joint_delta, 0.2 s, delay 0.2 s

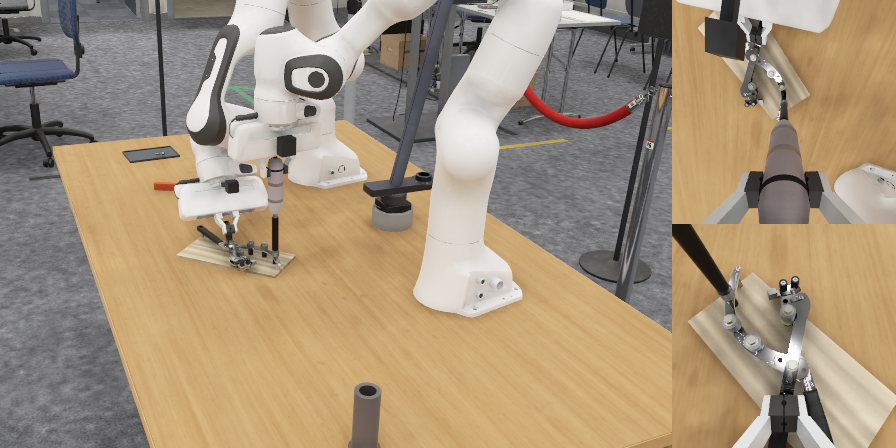R joints 49 25 -6 135 107 33 32, 413 1 810, 0 65 -76, 100 0 0, 1. L joints 28 -21 12 158 8 42 -46, 348 118 983, 0 -2 -100, -98 -18 0, 32. Camera 856 1509 1522, -39 -83 -41, -91 41 4

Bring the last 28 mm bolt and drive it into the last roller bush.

R500500500500501500499504 L501503502505500489501468
